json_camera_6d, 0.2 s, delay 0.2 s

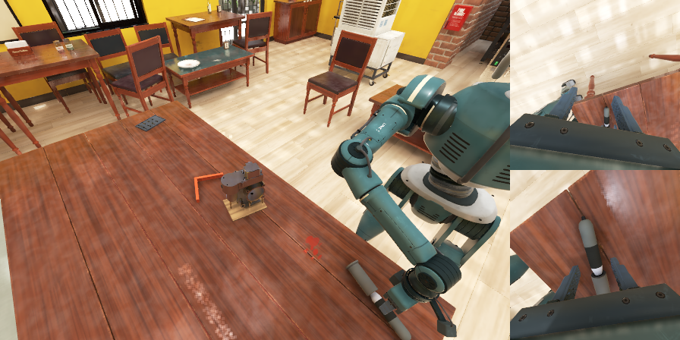R 375 361 617, 0 71 70, -91 29 -30, 56. L 550 387 308, -1 72 70, -99 10 -12, 64. Base. Camera 766, 1 -72 -70
{"right": {"position": [0.375, 0.361, 0.617], "rotation": [0.415, 0.638, -0.648, -0.910, 0.289, -0.298], "gripper": 0.056}, "left": {"position": [0.550, 0.387, 0.308], "rotation": [0.155, 0.689, -0.708, -0.988, 0.101, -0.118], "gripper": 0.064}, "base": [0.000, 0.000, 0.000]}

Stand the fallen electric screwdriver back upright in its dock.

{"right": {"position": [0.376, 0.369, 0.626], "rotation": [0.415, 0.639, -0.648, -0.910, 0.289, -0.298], "gripper": 0.056}, "left": {"position": [0.550, 0.387, 0.308], "rotation": [0.155, 0.689, -0.708, -0.988, 0.101, -0.118], "gripper": 0.064}, "base": [0.000, 0.000, 0.000]}
